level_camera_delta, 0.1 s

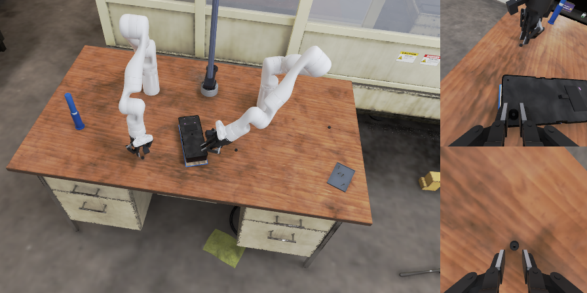R -308 1343 1004, 0 100 0, -85 0 -53, 26. L 4 1267 988, -68 73 5, -16 -21 97, 15. Camera 2151, 4 79 62, 100 -5 0

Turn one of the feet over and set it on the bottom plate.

R500500500 L502508502483517497493
